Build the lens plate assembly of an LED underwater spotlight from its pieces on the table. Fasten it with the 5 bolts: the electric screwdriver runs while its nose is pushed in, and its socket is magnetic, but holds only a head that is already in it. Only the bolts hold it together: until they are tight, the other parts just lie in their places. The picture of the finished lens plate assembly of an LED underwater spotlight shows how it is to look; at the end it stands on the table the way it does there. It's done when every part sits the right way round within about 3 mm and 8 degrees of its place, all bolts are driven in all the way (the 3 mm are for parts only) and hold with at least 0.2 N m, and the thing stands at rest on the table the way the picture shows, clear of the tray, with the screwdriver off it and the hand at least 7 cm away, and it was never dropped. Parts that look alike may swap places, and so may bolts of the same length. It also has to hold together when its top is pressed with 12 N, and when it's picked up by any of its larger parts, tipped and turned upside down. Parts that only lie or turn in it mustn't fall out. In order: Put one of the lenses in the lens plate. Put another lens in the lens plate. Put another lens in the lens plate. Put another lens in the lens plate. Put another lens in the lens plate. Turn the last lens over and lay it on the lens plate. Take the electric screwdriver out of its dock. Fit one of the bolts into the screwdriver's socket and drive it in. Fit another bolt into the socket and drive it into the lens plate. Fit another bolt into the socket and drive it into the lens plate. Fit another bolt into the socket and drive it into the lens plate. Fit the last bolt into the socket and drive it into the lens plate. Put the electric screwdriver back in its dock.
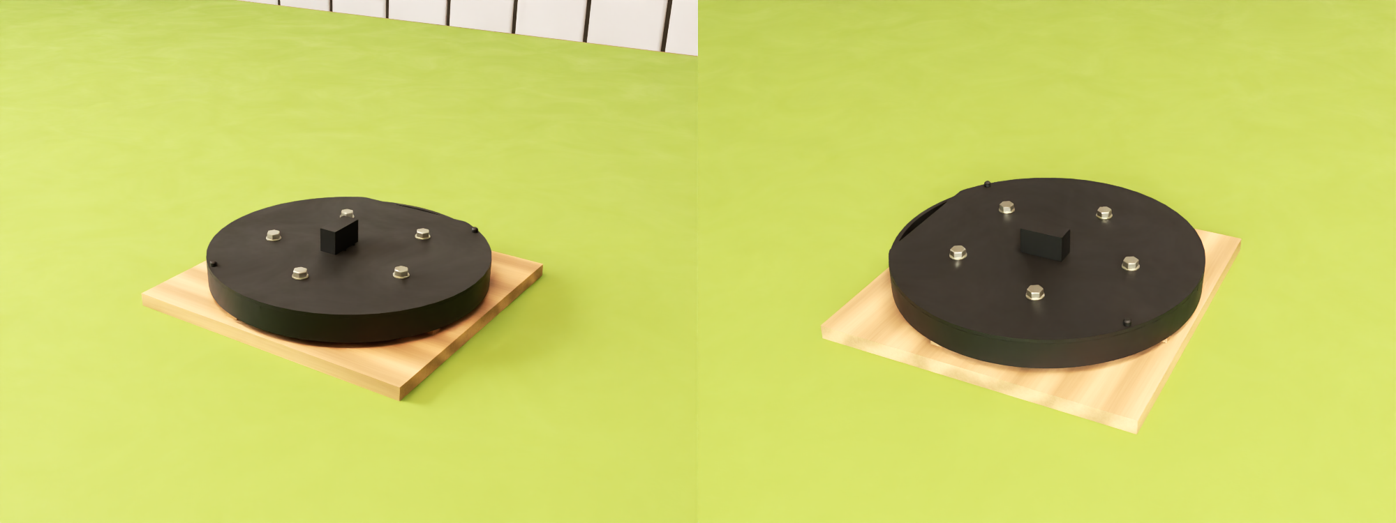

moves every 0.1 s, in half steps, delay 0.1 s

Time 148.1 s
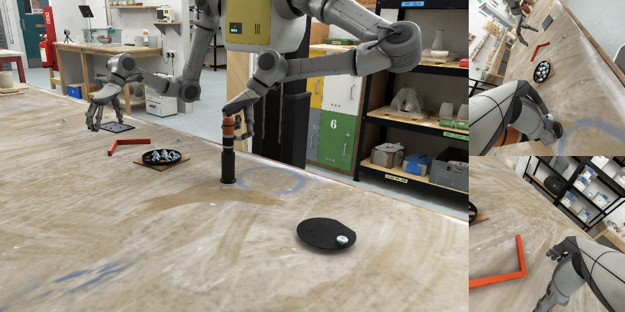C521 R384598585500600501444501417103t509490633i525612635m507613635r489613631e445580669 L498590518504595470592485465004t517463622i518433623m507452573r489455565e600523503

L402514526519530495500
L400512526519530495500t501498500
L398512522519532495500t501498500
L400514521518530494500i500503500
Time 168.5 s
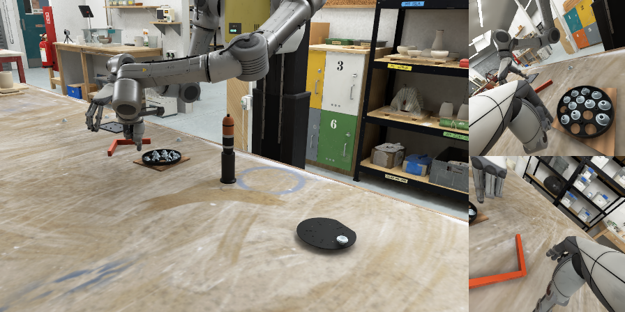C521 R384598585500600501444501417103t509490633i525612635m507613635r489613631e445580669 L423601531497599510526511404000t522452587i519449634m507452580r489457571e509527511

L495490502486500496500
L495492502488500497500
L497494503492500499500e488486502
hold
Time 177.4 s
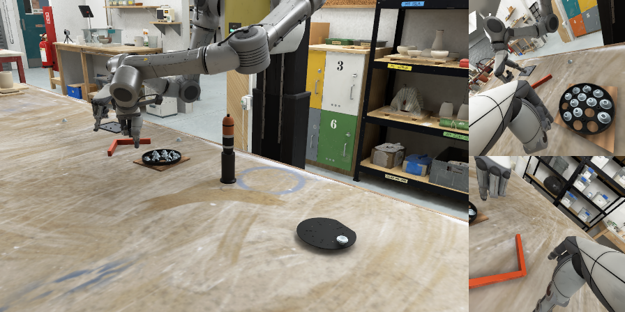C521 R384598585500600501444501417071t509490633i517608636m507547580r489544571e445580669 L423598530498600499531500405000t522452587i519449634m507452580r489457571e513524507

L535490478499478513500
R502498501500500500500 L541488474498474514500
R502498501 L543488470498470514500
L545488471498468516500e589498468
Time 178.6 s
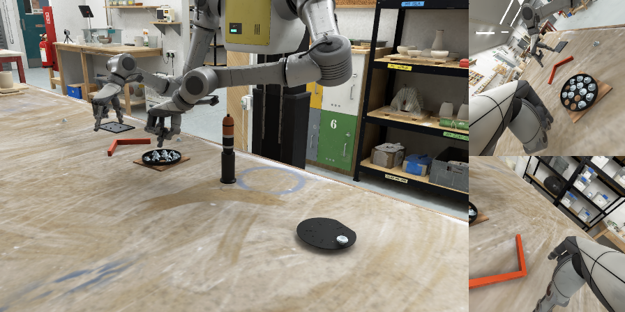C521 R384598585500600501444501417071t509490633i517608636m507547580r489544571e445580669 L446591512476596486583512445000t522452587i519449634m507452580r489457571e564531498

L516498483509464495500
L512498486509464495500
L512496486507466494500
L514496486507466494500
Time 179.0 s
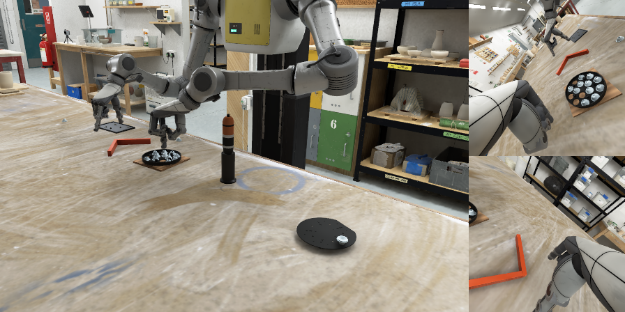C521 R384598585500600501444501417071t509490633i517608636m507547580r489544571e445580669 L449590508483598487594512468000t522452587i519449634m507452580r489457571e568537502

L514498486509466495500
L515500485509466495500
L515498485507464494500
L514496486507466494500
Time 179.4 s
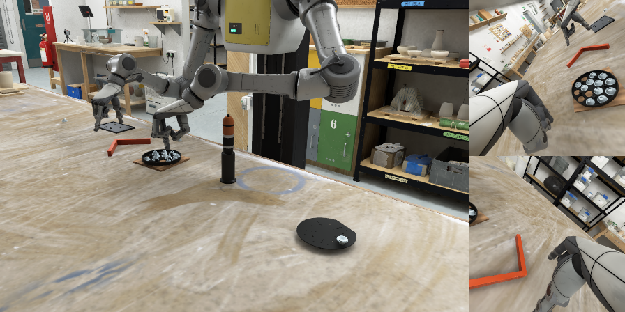C521 R384598585500600501444501417071t509490633i517608636m507547580r489544571e445580669 L452590504490599490599509494000t522452587i519449634m507452580r489457571e570543506

L512494486507468494500
L510494487507470494500
L511496489506472496500
L511496489506474496500
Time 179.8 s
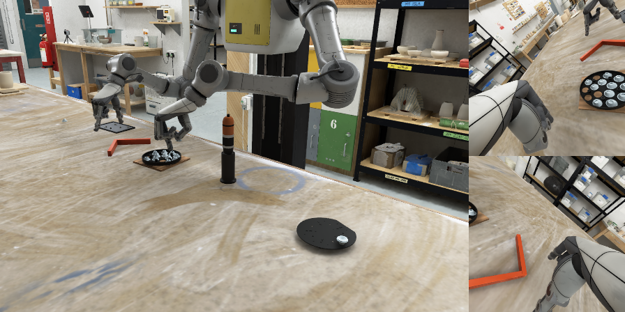C521 R384598585500600501444501417071t509490633i517608636m507547580r489544571e445580669 L454590501495600495598505517000t522452587i519449634m507452580r489457571e570547508

L511498489506478496500
L508496490504480495500
L508498492503482497500
L507498494503484497500
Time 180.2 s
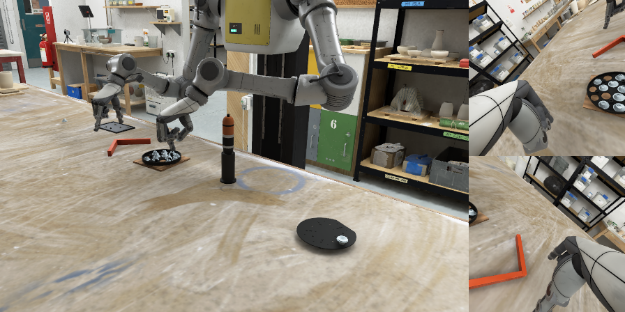C521 R384598585500600501444501417071t509490633i517608636m507547580r489544571e445580669 L456590499499600498595502531000t522452587i519449634m507452580r489457571e570549510

L506498496503488499500
L503498497501490498500
L503500499501492498500
L503500499
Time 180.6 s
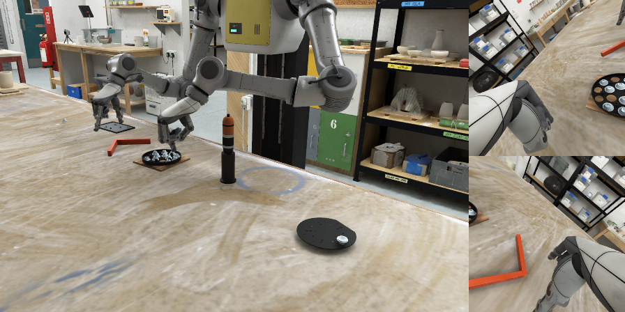C521 R384598585500600501444501417071t509490633i517608636m507547580r489544571e445580669 L457590498500600500592500539000t522452587i519449634m507452580r489457571e569550511

hold
L502498501500500500500
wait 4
R503496499499498502500
R506490492496492505500
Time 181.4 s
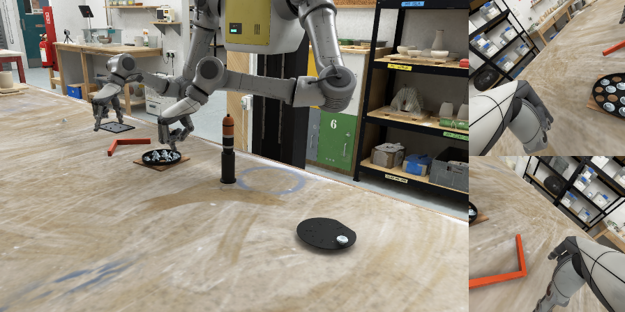C521 R384598585499600501444500417071t509490633i517608636m507547580r489544571e445580669 L457590498500600500592500539000t522452587i519449634m507452580r489457571e569550511

R513480479492484510500e490496509
R524470464487474516500e482492516
R535460452483466521500e477490523
R552450444477458525500e475488529
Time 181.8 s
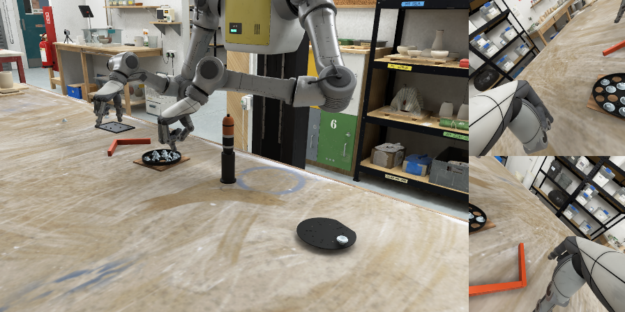C521 R388592578489599492460488409071t509490633i517608636m507547580r489544571e442579672 L457590498500600500592500539000t522452587i519449634m507452580r489457571e569550511

R573442440471450527500e471486538
R596438441465444527500e468482545
R620434446459440524500e466478551
R640432461457440521500e463474556
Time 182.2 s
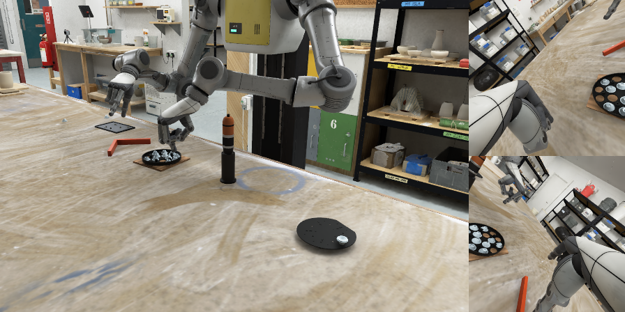C521 R406579564479591464501463407071t509490633i517608636m507547580r489544571e436576681 L457590498500600500592500539000t522452587i519449634m507452580r489457571e569550511

R656432479453442513500e461468562
R662434501451448503500e460462565
R655438524453456493500e458454569
R639444545458468482500e455446572
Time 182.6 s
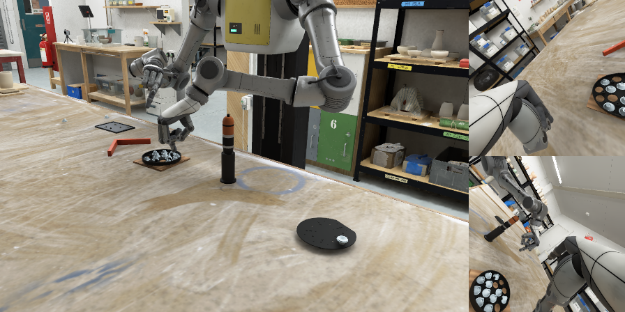C521 R439565562493572431534437430071t509490633i517608636m507547580r489544571e429569695 L457590498500600500592500539000t522452587i519449634m507452580r489457571e569550511

R611454557469482472500e455442570
R577466560478500465500e457440562
R539476551488516462500e462444549
R504490536498530462500
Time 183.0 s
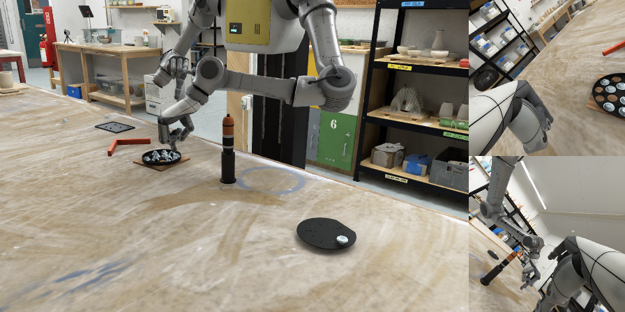C521 R456557573508559420520420443071t509490633i517608636m507547580r489544571e421556709 L457590498500600500592500539000t522452587i519449634m507452580r489457571e569550511

R476502520508540464500e484478513
R459520511518548468500
R452536506525550471500
R456550506534548475500
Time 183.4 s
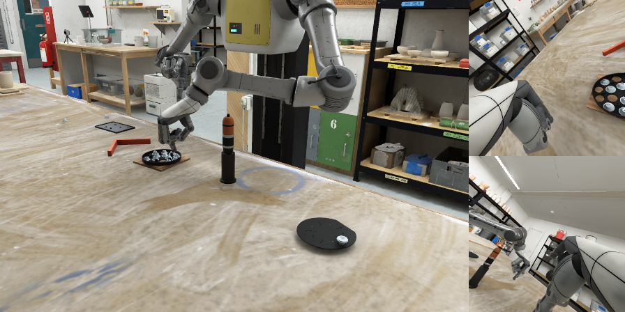C521 R448560576499566425482426435071t509490633i517608636m507547580r489544571e418554710 L457590498500600500592500539000t522452587i519449634m507452580r489457571e569550511

R469560511542542478500
R486568518546534483500
R502572527549524486500
R516572535552516489500
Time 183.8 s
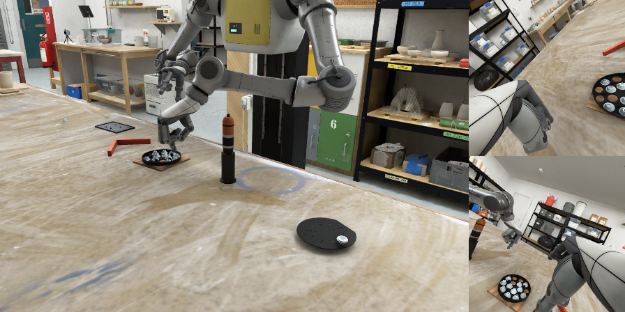C521 R444575580495586450456453424071t509490633i517608636m507547580r489544571e419558703 L457590498500600500592500539000t522452587i519449634m507452580r489457571e569550511

R524566541551510493500e498518458
R530558543550504495500
R530548543545498495500
R531538541538496497500
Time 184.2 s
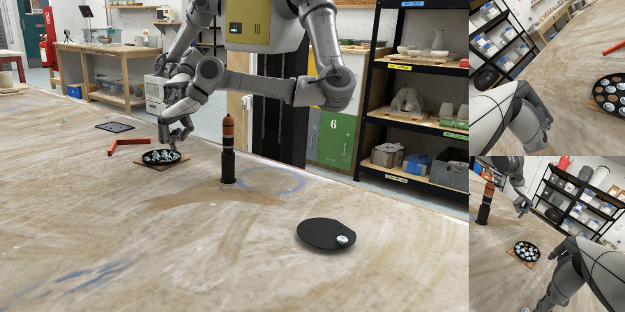C521 R449588590498598481451483414071t509490633i517608636m507547580r489544571e419561697 L457590498500600500592500539000t522452587i519449634m507452580r489457571e569550511

R524526536531494498500
R519518527524494499500
R512510518515496500500
R507504509509498499500
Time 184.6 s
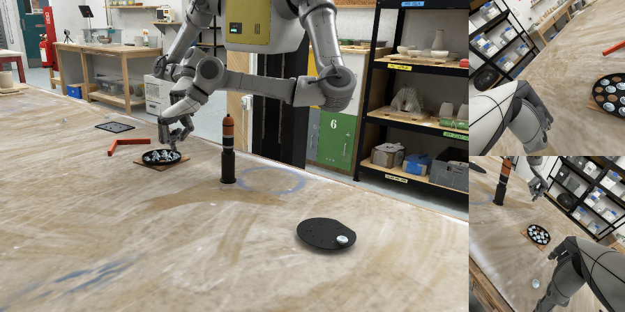C521 R453593596499600498454498411071t509490633i517608636m507547580r489544571e420563694 L457590498500600500592500539000t522452587i519449634m507452580r489457571e569550511

hold
hold
hold
hold
Rt500503501i499502500
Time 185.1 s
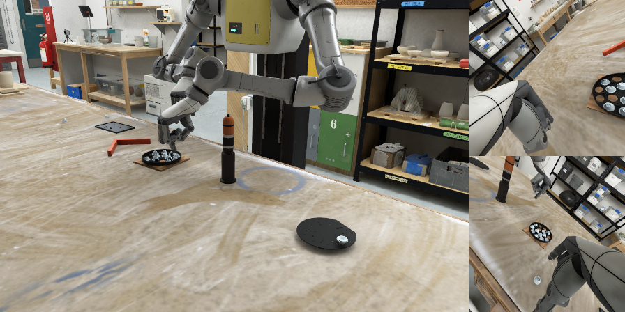C521 R453593596499600500455500411071t509490633i517608636m507547580r489544571e419563693 L457590498500600500592500539000t522452587i519449634m507452580r489457571e569550511

R502506501t501506501i500499500
R501514503t502509501i500495500
R501524503t502510500i500491500
R500534504t502509500i500490500
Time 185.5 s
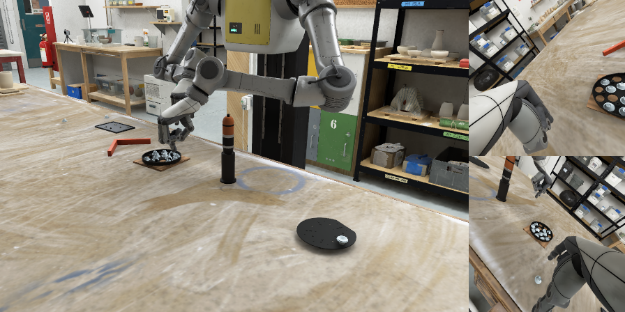C521 R453596597499600500455500411059t510499634i517602636m507547580r489544571e420563694 L457590498500600500592500539000t522452587i519449634m507452580r489457571e569550511

R499540502497502501500t502509498i500490497
R494540498t502510495i500490494e501498509
R491534496500500500500t503510492i500490491
R488528497t503510490i500491491
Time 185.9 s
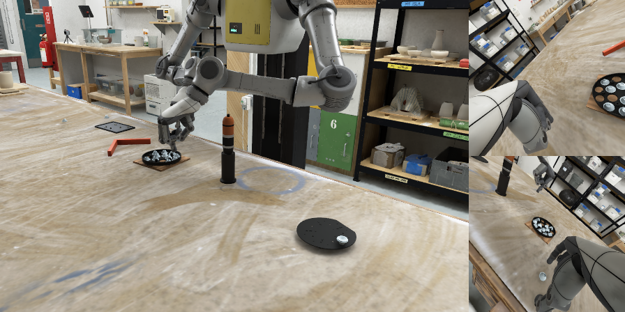C521 R452604596499600500454499411039t513513629i517588630m507547580r489544571e421563696 L457590498500600500592500539000t522452587i519449634m507452580r489457571e569550511

R493520497t502510493i500491494
R496514498t502510496i501490497
R498508499i500496499
Ri501497500
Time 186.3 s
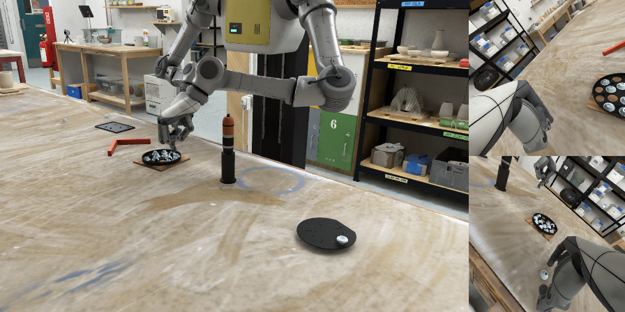C521 R450608595499600500454500411021t515524622i517577623m507547580r489544571e420562697 L457590498500600500592500539000t522452587i519449634m507452580r489457571e569550511

Rt500503500i500497500
Rt499496503i501495499
Rt500508497i502485495m500500497r500500497
Rt501516495i503482493
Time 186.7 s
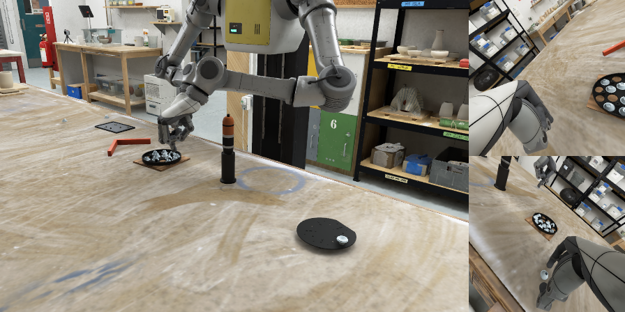C521 R450608595499600500454499411017t515525623i518570622m507547579r489544571e421562697 L457590498500600500592500539000t522452587i519449634m507452580r489457571e569550511

Rt500502499i499504502m500500501r500500501
Ri498511504
hold
hold
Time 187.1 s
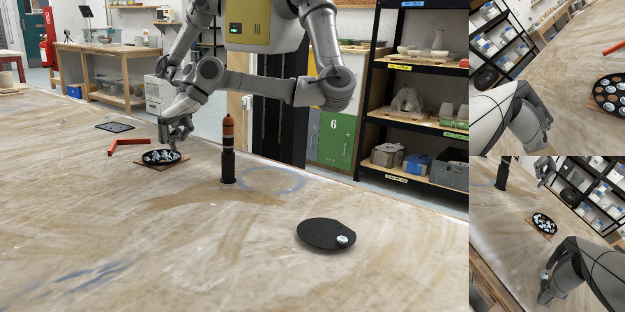C521 R450608595499600500454499411016t516528622i518573623m507547580r489544571e421562697 L457590498500600500592500539000t522452587i519449634m507452580r489457571e569550511

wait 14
R500500500
R499502497
R495506496
R492514494
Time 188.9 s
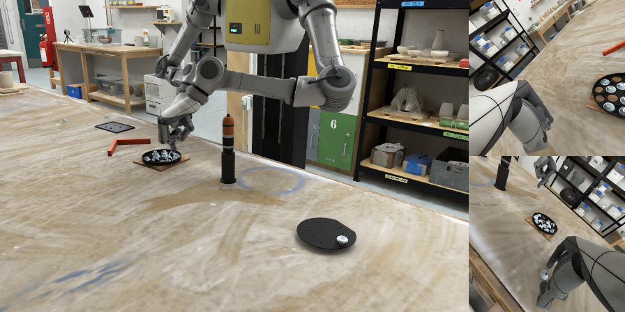C521 R450608595499600500454500411017t516527622i517574623m507547580r489544571e420563696 L457590498500600500592500539000t522452587i519449634m507452580r489457571e569550511

R488520493
R486520492
R486518492
R490516494
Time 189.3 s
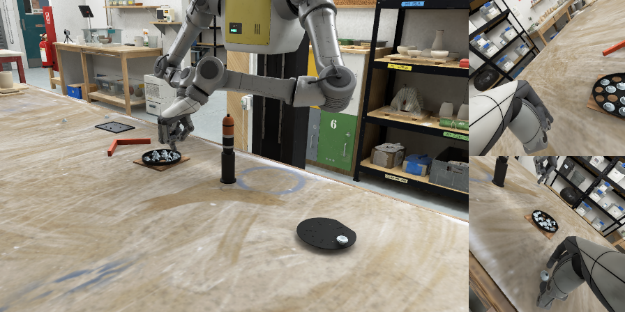C521 R447612593499600500454500411017t516527622i517574623m507547580r489544571e420562696 L457590498500600500592500539000t522452587i519449634m507452580r489457571e569550511

R494514498
R497512501
R499508502
R502506501e495498496
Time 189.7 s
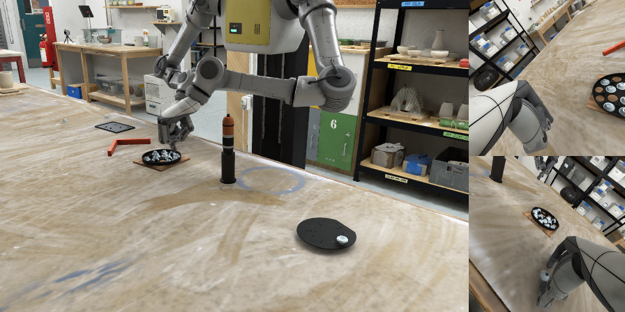C521 R446615592499600500454499411017t516527622i517574623m507547580r489544571e420562696 L457590498500600500592500539000t522452587i519449634m507452580r489457571e569550511

Ri500501501
hold
hold
hold
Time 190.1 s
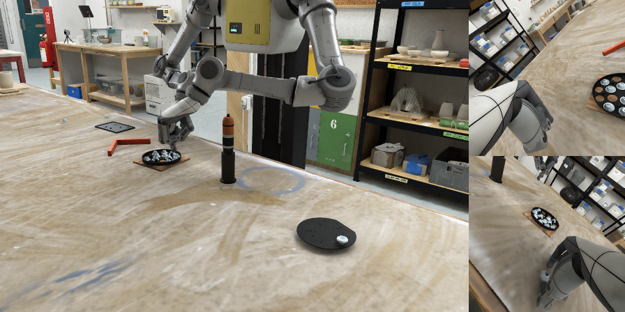C521 R446615592499600500454499411017t516526622i518573623m507547580r489544571e419562695 L457590498500600500592500539000t522452587i519449634m507452580r489457571e569550511

Rt500502501i500499501
Rt501505501i501496501
Rt501509500
Rt502510500i501495500
R503506503t501505500i500495500
Rt500498500i500495500
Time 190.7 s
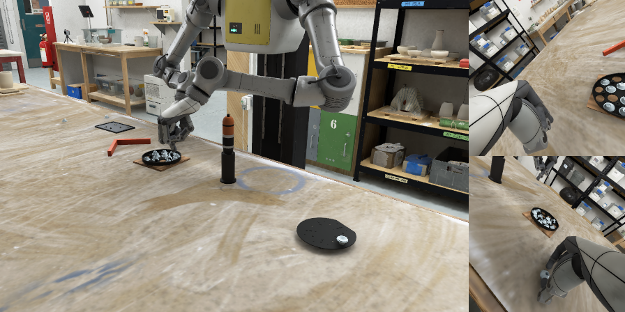C521 R446615592499600499454499411008t517535622i518571623m507547580r489544571e419562695 L457590498500600500592500539000t522452587i519449634m507452580r489457571e569550511

hold
Ri501495500
hold
Rt500502500i500498500
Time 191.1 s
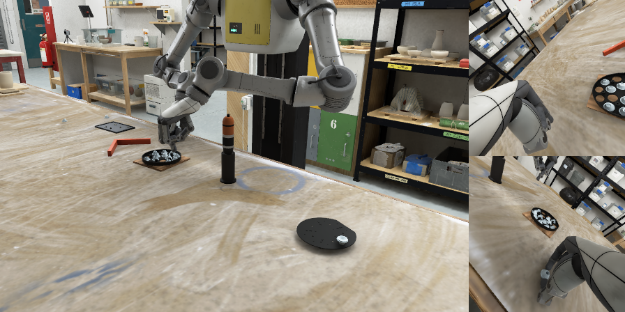C521 R446615592499600499454499411009t517532622i518568623m507547580r489544571e419562695 L457590498500600500592500539000t522452587i519449634m507452580r489457571e569550511

Rt500505499i500497499m500500497r500500497
hold
Rm500500496r500500497
Ri500497500m500500497r500500497
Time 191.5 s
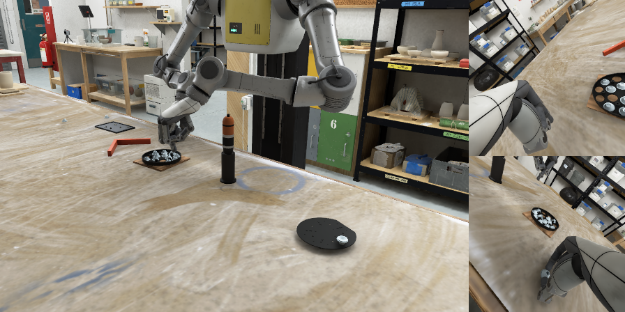C521 R446615592499600499454499411006t517535622i518568623m507547577r489544569e419562695 L457590498500600500592500539000t522452587i519449634m507452580r489457571e569550511

Rm500500497r500500497
Rm500500497r500500497
Rt500502500m500500497r500501498
Rr500501498
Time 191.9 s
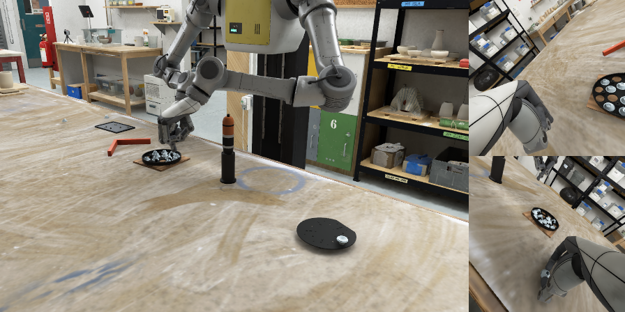C521 R446615592499600499454499411006t517535622i518567623m507547573r489544565e419562695 L457590498500600500592500539000t522452587i519449634m507452580r489457571e569550511

hold
Ri501496499r500501499
hold
hold
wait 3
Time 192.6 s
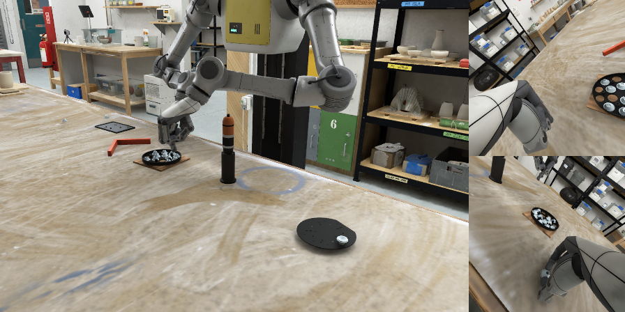C521 R446615592499600499454499411005t517536622i519567623m507547572r489545563e419562695 L457590498500600500592500539000t522452587i519449634m507452580r489457571e569550511

hold
hold
hold
hold
hold
hold
hold
hold
hold
hold
hold
hold
hold
hold
hold
hold
hold
hold
hold
hold
hold
hold
hold
hold
Rt500502500
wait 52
Rt501502500
R503502503t501502500i500497499
R503494503
R501482503t501501500r500500501
R498464499t501502500
R490454494505498504500m500500501
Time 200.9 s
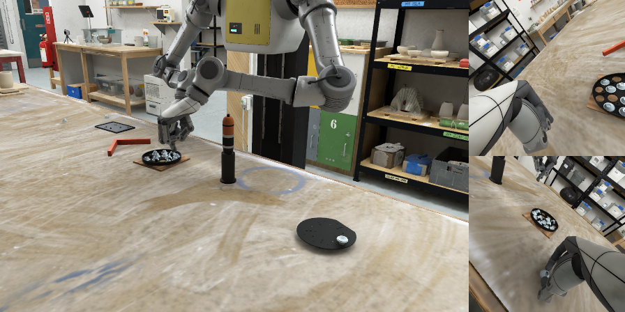C521 R446612592499600500454499411005t517536622i518566623m507547572r489545564e418562695 L457590498500600500592500539000t522452587i519449634m507452580r489457571e569550511

R469456481511492509500r500499501
R450464468521488513500t501502499i500497500e441476428
R439472459526486515500t501502499
R436474456528482516500t501503499
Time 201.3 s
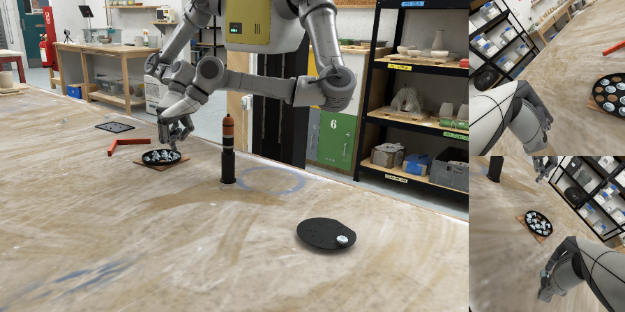C521 R436604587490599512460507408004t517536622i518566624m507547573r489544565e409558682 L457590498500600500592500539000t522452587i519449634m507452580r489457571e569550511

R444472457527478513500
R452470458527476509500
R460472461526476506500e452452423
R466474462524474504500
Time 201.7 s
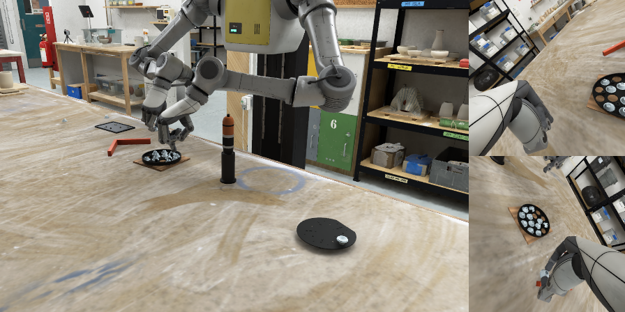C521 R425599578480594528475523406004t517536622i518566624m507547573r489544565e398549666 L457590498500600500592500539000t522452587i519449634m507452580r489457571e569550511

R472476464523474501500m500500501
R477478467522472498500i501497499
R483478469521470496500
R487480469520470493500
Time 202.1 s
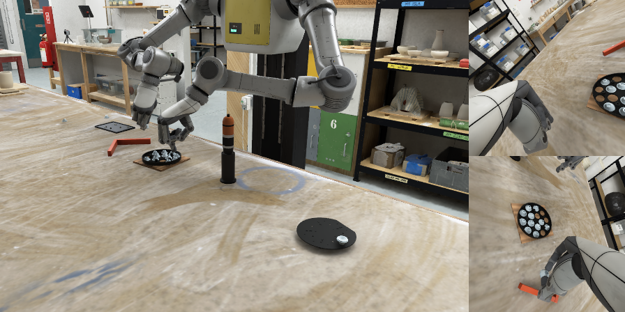C521 R419594572473588539495539408003t517536622i519566624m507547574r489544565e392540653 L457590498500600500592500539000t522452587i519449634m507452580r489457571e569550511

R492482468516470492500
R492484466515470491500
R494484467514468488500i500497499
R496486468512468488500
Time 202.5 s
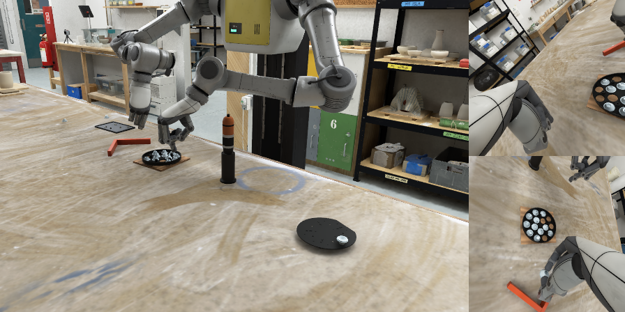C521 R417591565470585543518549415003t517536622i519566624m507547574r489544565e389533644 L457590498500600500592500539000t522452587i519449634m507452580r489457571e569550511

R500490470510468487500
R502494470509468484500
R503494471509468484500
R506494470507468483500
